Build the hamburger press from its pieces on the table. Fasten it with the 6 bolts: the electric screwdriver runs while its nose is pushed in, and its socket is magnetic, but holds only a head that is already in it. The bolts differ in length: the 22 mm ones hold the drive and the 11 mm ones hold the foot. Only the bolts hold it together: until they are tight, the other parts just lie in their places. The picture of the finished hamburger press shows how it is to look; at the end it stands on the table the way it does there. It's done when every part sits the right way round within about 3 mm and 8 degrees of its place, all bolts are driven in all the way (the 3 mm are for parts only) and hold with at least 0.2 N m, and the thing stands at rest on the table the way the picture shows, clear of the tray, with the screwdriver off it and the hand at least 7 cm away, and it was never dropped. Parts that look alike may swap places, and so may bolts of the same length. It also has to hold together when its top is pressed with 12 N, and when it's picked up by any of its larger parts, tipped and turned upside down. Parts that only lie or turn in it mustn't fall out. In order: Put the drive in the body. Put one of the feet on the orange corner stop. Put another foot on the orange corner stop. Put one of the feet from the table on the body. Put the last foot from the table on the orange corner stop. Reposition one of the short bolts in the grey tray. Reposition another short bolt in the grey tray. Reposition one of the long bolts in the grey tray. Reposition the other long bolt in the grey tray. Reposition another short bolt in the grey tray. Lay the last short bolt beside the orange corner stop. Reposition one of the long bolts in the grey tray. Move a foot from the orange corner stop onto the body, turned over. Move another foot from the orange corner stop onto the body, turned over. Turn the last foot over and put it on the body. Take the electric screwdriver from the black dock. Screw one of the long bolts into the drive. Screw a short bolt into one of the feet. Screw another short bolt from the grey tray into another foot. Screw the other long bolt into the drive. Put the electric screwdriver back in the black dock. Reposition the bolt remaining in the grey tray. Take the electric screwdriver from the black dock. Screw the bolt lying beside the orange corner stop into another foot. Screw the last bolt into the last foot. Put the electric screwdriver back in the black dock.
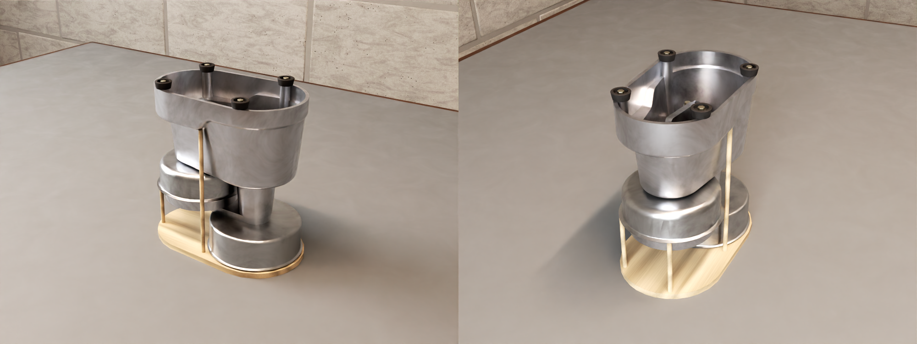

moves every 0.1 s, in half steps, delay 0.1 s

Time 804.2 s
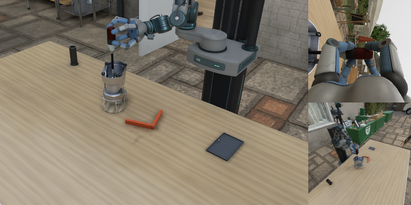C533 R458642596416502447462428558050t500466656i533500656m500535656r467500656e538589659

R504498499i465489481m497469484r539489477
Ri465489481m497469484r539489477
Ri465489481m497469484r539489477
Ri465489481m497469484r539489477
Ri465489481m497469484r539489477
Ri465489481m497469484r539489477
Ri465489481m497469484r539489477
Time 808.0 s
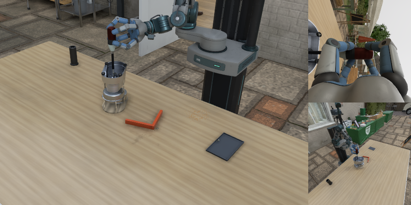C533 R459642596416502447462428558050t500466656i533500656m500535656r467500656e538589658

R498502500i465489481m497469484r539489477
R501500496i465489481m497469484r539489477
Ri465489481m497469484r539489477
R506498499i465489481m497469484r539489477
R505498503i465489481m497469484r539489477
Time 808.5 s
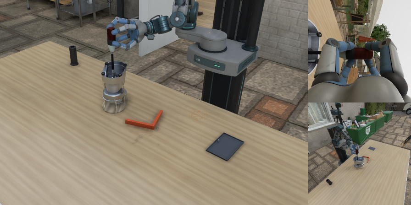C533 R458642596416502447462428558050t500466656i533500656m500535656r467500656e538589658

R503498505i465489481m497469484r539489477
R499500504i465489481m497469484r539489477
R496500501i465489481m497469484r539489477
R496498499i465489481m498469484r539489477
R497498495i465489481m498469484r539489477
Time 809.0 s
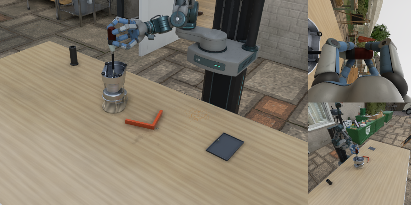C533 R459642596416502447462428558050t500466656i533500656m500535656r467500656e538589658

R501498496i465489481m498469484r539489477
R506500499i465489481m498469484r539489477
Ri465489481m498469484r539489477
R501500506i465489481m498469484r539489477
R499500504i465489481m498469484r539489477
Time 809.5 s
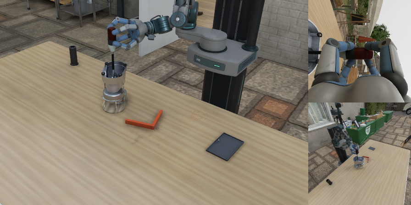C533 R459642596416502447462428558050t500466656i533500656m500535656r467500656e538589658

R497502503i465489481m498469484r539489477
R495500497i465489481m498469484r539489477
R499498494i465489481m498469484r539489477
Ri465489481m498469484r539489477
R504498499i465489481m498469484r539489477
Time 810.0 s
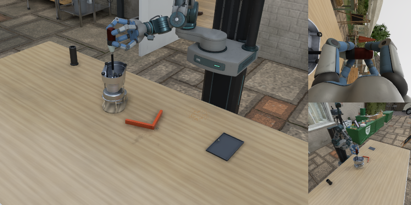C533 R458643596416502447462428558050t500466656i533500656m500535656r467500656e538589658

R505498503i465489481m498469484r539489477
R503500505i465489481m498469484r539489477
R501500504i465489481m498469484r539489477
R498502498i465489481m498469484r539489477
Ri465489481m498469484r539489477
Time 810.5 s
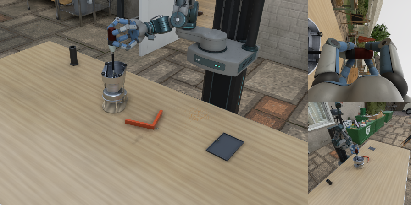C533 R459643596416502447462428558050t500466656i533500656m500535656r467500656e538590658

Ri465489481m498469484r539489477
R500500502i465489481m498469484r539489477
R500502502i465489481m498469484r539489477
R500504500i465489481m498469484r539489477
R500504500i465489481m498469484r539489477
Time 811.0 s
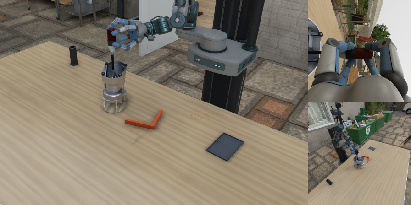C533 R458643596416502447462428558050t500466656i533500656m500535656r467500656e538590657

R502506500i465489481m498469484r539489477
R500508500i465489481m498469484r539489477
R500508500i465489481m498469484r539489477
R500506502i465489481m498469484r539489477
Ri465489481m498469484r539489477
